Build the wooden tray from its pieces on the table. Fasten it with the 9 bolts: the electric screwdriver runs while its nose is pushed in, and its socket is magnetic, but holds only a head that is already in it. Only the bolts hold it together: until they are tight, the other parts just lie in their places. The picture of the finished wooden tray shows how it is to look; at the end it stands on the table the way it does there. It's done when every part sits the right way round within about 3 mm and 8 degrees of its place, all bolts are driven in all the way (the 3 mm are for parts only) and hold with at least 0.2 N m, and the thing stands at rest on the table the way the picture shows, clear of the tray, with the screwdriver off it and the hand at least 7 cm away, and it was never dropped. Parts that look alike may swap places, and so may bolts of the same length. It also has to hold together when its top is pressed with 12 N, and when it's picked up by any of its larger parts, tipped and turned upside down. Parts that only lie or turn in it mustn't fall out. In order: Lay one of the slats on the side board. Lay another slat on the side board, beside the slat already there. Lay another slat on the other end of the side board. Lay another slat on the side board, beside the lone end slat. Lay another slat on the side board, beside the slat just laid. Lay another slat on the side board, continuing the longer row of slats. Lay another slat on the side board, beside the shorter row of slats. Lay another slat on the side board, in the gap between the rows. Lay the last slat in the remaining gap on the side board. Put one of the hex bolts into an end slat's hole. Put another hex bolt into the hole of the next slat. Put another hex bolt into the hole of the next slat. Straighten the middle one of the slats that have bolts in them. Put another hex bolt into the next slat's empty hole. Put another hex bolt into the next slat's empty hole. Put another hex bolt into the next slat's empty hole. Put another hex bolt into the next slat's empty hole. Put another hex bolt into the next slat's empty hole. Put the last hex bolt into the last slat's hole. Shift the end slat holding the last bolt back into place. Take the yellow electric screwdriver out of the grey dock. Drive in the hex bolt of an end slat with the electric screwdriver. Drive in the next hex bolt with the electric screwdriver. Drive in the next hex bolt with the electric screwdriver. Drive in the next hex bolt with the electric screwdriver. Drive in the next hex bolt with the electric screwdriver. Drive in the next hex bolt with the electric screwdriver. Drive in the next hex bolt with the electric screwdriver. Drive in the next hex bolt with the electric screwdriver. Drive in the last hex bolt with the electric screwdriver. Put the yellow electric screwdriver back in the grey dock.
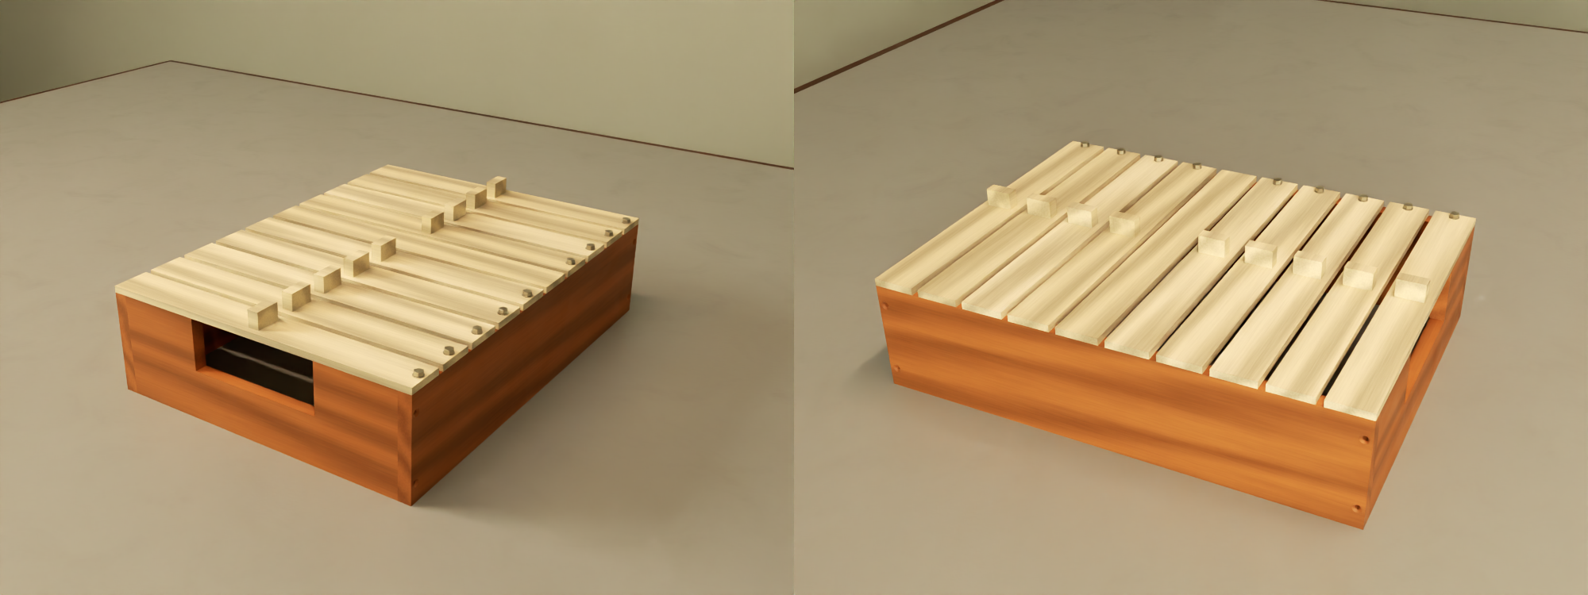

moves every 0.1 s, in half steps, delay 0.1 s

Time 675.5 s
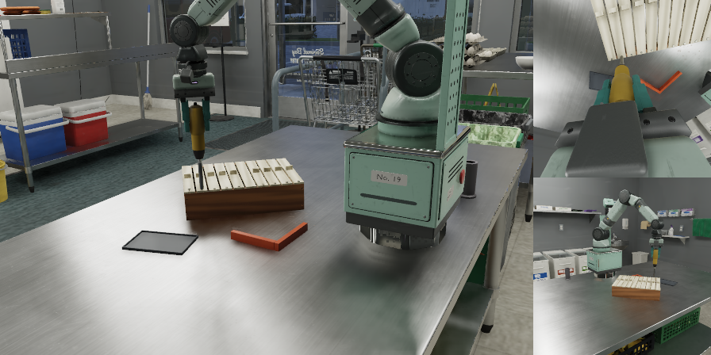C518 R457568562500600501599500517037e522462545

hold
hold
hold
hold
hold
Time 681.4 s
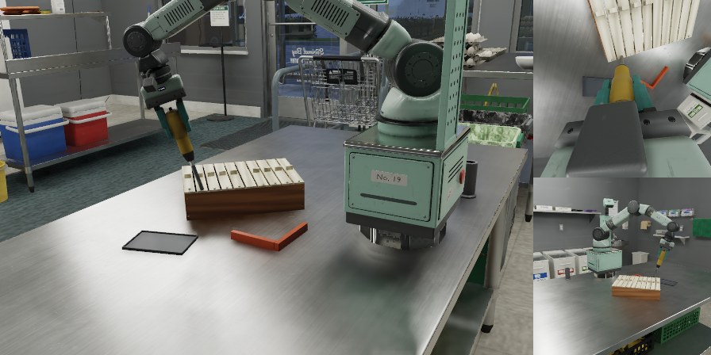C518 R446570561531595505594469516037e505481544

R479506496503500486500
R486502497501500493500
R494490500
R498478501500500504500
R504472500498500512500
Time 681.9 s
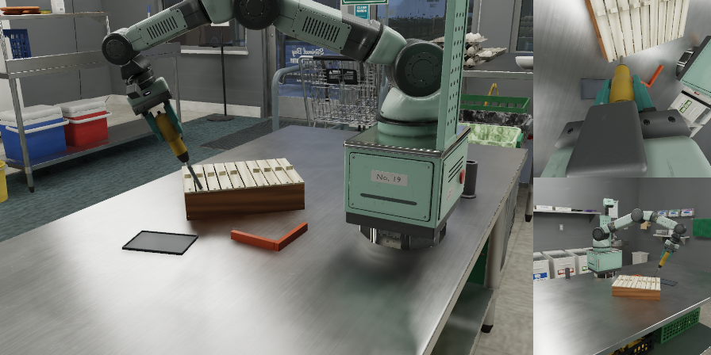C518 R442570560539592507591461515037e497496544

R511476500496500517500
R516480502495500524500
R518482501496500528500
R519484503494500528500
R520488502494498528500
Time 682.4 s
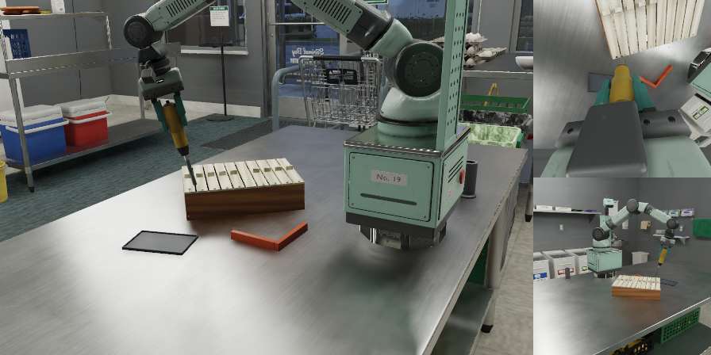C518 R446565560517598503597482517037e509475544

R521492504496500528500
R517496499497500523500
R511498500496500512500
R504498500498500505500
hold
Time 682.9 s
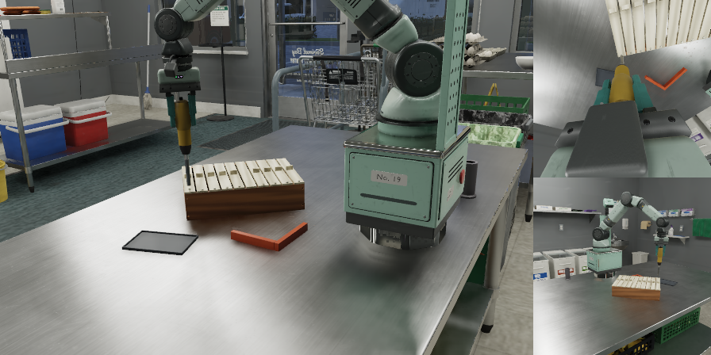C518 R450565561501600500598499517037e518465545

hold
hold
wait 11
R500504500
R501510502
R501512502
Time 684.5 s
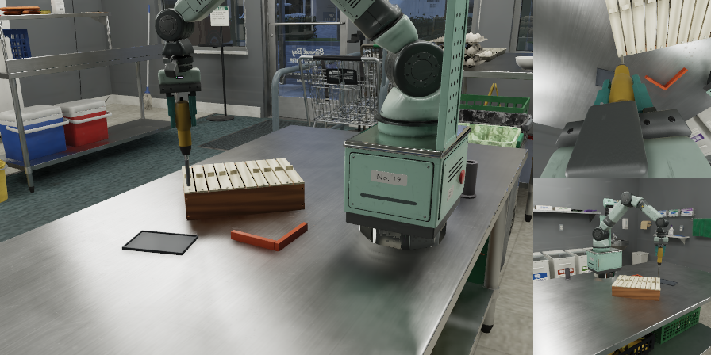C518 R449565561501600500599499517037e518465545

R501508502
R501508502
R501510502
R503514501
R503516501
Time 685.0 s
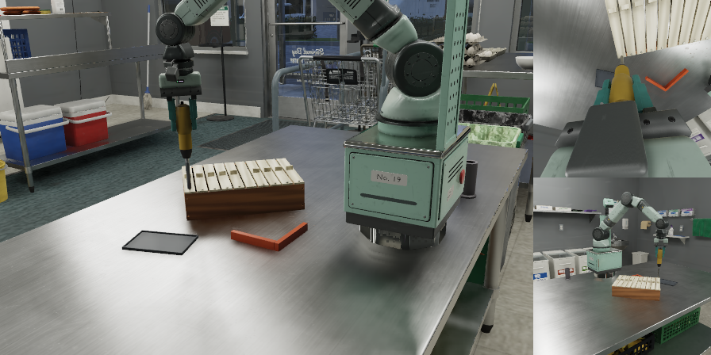C518 R450567561501600500599499517037e517466546

hold
R502510499
R502508499
hold
hold
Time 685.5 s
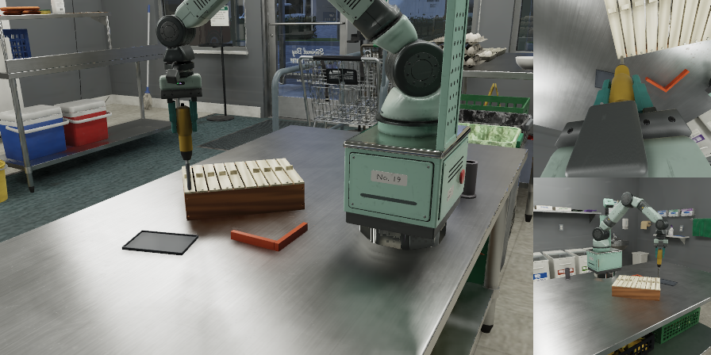C518 R450568561500600500599500517037e517466545

hold
hold
hold
hold
hold
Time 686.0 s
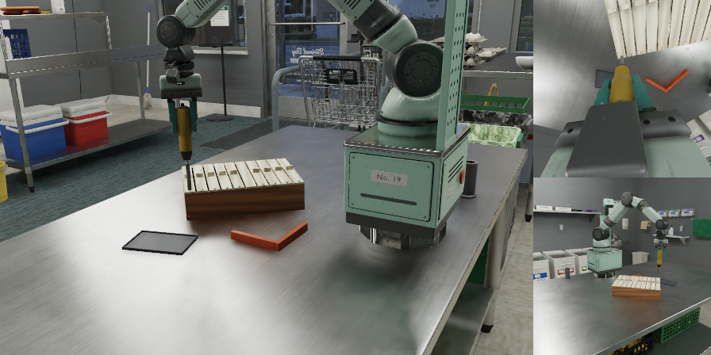C518 R450568561500600500599500517037e517466545

hold
hold
hold
hold
hold
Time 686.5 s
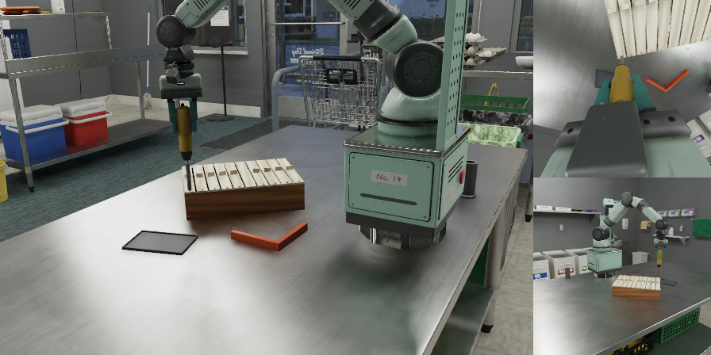C518 R450568561500600500599500517037e517466545

hold
hold
hold
hold
hold
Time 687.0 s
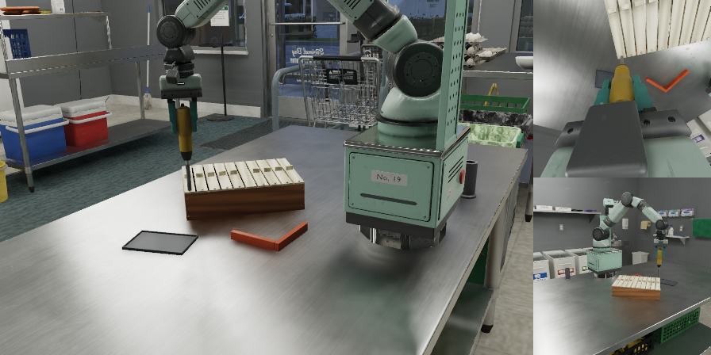C518 R450568561500600500599500517037e517466545

hold
R503508501
hold
R502508499
R502508499
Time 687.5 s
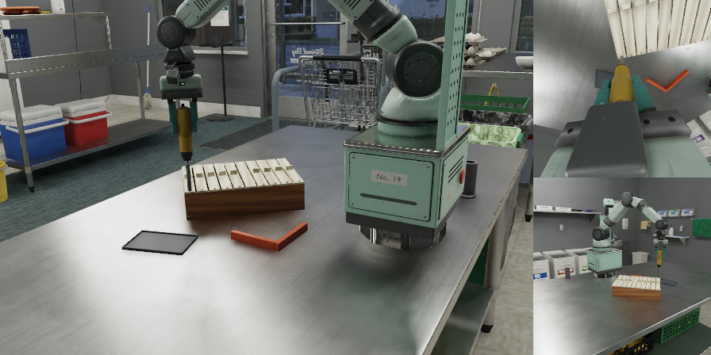C518 R450569561500600500599500517037e517466546

hold
hold
R502508499
hold
R502510499
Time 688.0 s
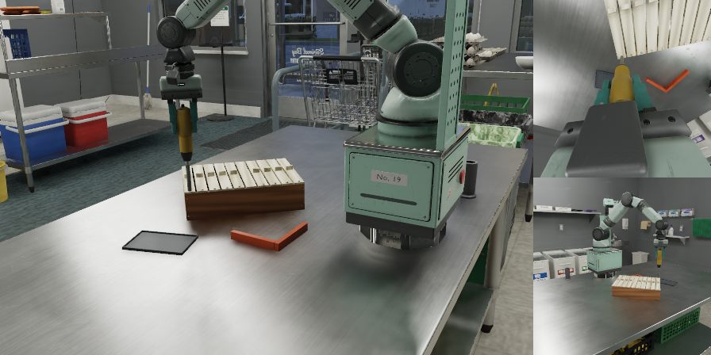C518 R450569561500600500599500517037e517466545

hold
hold
hold
hold
hold
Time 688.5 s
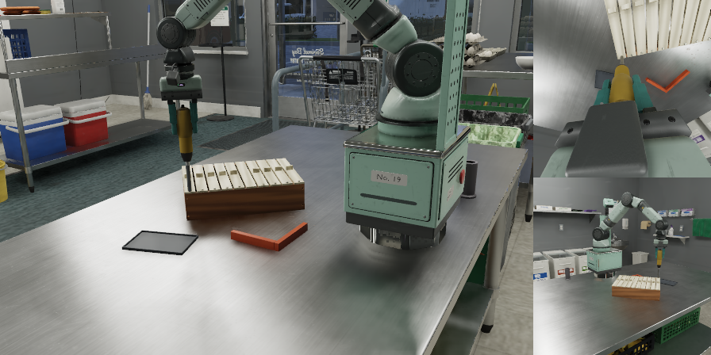C518 R450569561500600500598500518037e517466545

hold
R501508502
hold
hold
R502510499
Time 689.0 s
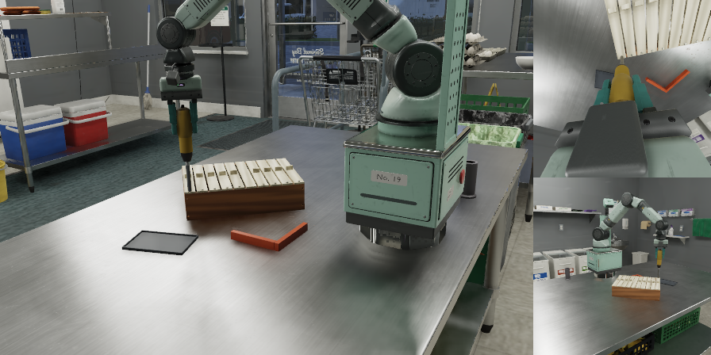C518 R450569561500600500599500517037e517467546

R502508499
hold
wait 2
R503510501
hold
R502508499
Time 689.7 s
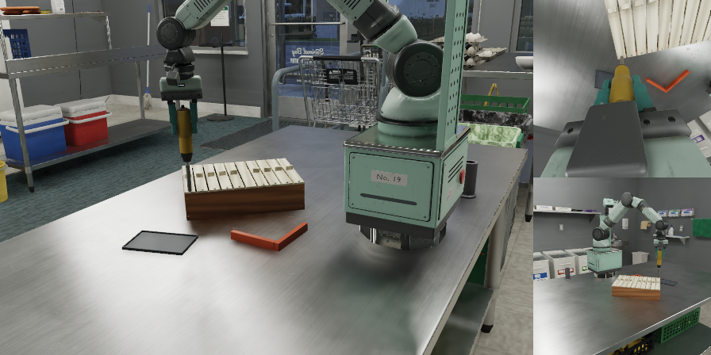C518 R450569561500600500599500517037e517467546

hold
hold
hold
hold
hold
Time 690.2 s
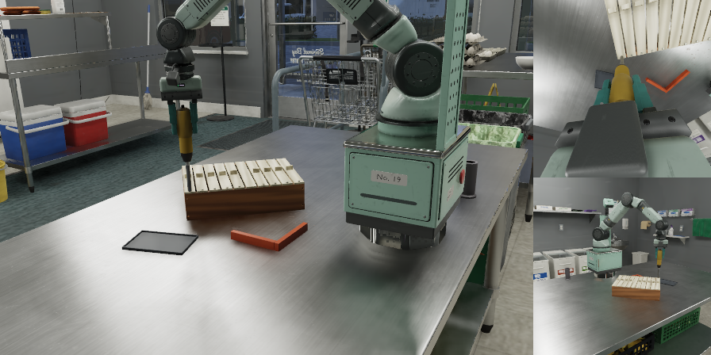C518 R450569561500600500599500517037e517467545

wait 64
R503508501
R508506503500500504500
R517502504498500512500
R526502506498500520500
R535506507496500528500
R542510508494500533500
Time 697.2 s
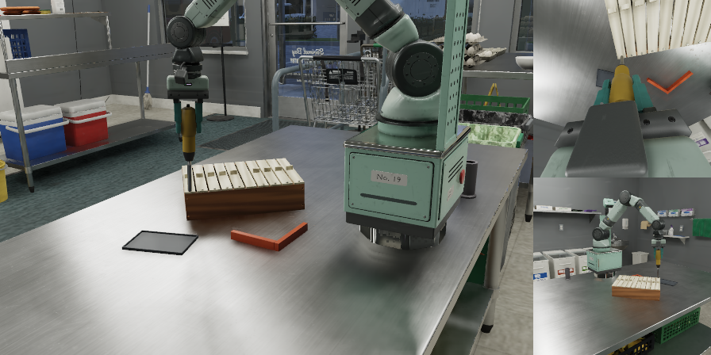C518 R454569562489599498598511517037e525460548

R545512509494500533500
R539512505496500528500
R534510503497500523500
R522508502497500514500
R514506503499500507500
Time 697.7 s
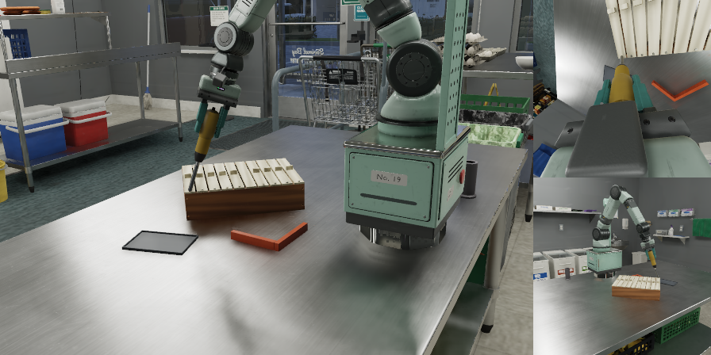C518 R464571564463593494591537516037e537453559

R506496500
R504482498500500496500
R495466498503500486500
R485454500504500479500
R492456512504500483500
